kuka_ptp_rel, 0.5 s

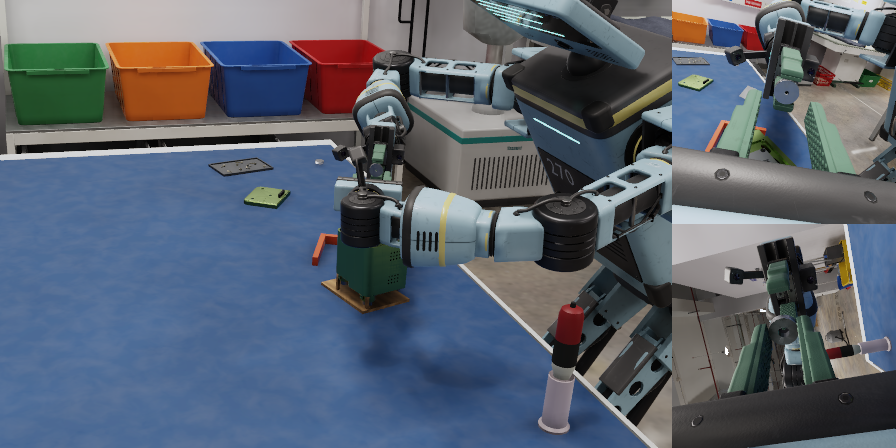R joints 119 47 -102 118 -67 -12 -119, 530 -10 271, 42 91 0, 0 0 -100, 24. L joints 110 27 -84 63 -7 80 87, 555 36 270, -42 -91 1, -91 42 0, 39. Torso joints 370. Base. Camera 1134 1500 807, -31 -88 -37, -95 31 5

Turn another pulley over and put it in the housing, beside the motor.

R: GRIP(0.0)
L: PTP_REL {A1 -0.38, A2 -0.23, A3 0.07, A4 4.44, A5 -0.36, A6 -4.62, A7 0.37}
